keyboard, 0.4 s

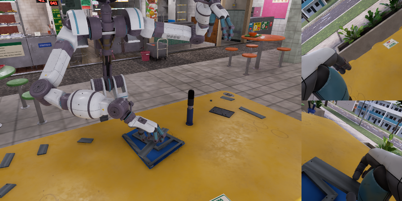R -1 626 861, 25 97 5, 88 -20 -44, 20, tips 25 31 133, 26 87 136, 9 56 79. L 366 159 1192, 0 100 0, -43 0 90, 119, tips 21 14 152, 30 -130 154, 6 -130 154. Base. Camera 1458, -1 42 91, 100 3 0

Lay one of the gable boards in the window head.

R> d37 f19 w9 i2 e15 j1 x15
